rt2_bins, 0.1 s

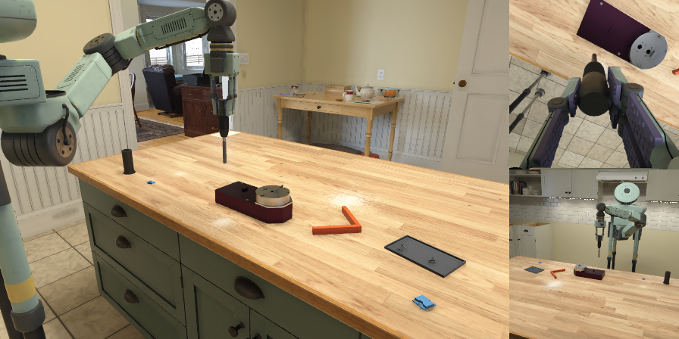R 663 -118 1073, -1 1 -100, 45 -89 -1, 30. Base. Camera 4 -860 1222, 69 65 -32, 68 -73 -1

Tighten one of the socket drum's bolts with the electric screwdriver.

0 129 111 123 128 128 128 254 128 128 128
